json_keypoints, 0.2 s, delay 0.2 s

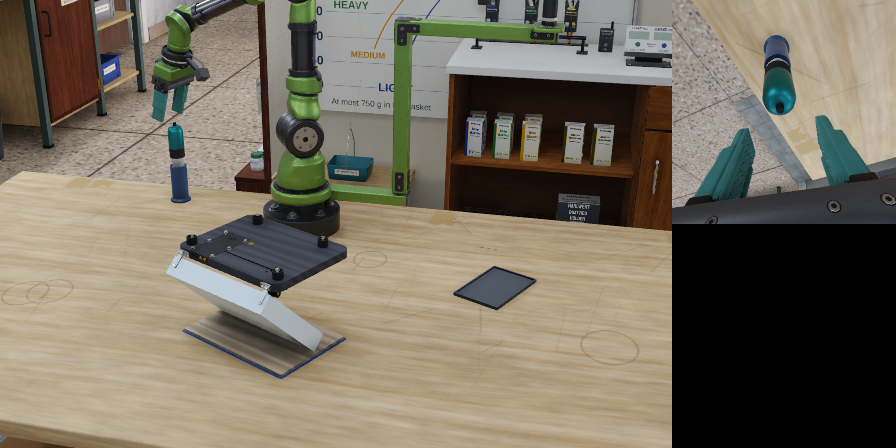R -87 -343 217, -6 -26 -96, 97 -24 0, 60. Camera 1824 575 840, -88 -24 -40, -26 97 -1
{"arm": {"points": [-78.9, -311.2, 332.4, -125.5, -332.8, 216.8, -47.7, -352.4, 217.0]}}

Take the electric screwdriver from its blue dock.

{"arm": {"points": [-77.6, -307.0, 312.5, -124.3, -328.5, 196.8, -46.4, -348.0, 196.9]}}
